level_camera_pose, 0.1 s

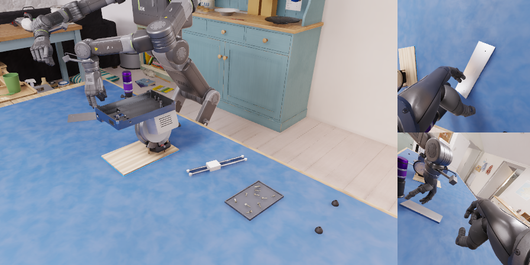R -636 430 1353, 21 93 -31, 18 -35 -92, 14, tips 17 26 106, 18 67 107, 6 43 73, -10 40 65, -21 39 58. L -418 547 1278, 22 81 55, 10 -57 81, 74, tips 15 -2 125, 24 -91 125, 7 -91 126, -10 -40 67, -21 -39 60. Base. Camera 621, 0 49 87, 100 0 0
R341608588521593469518465408014t500500500i500500500m500500500r500500500l500500500 L396637569522581555510443581074t500500500i500500500m500500500r500500500l500500500 B500500500

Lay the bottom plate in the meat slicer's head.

R344616577519591463519460410019t500497501i499504501m500500501r500500501l500500501 L397637568517589542497457590074r499500500l501501500
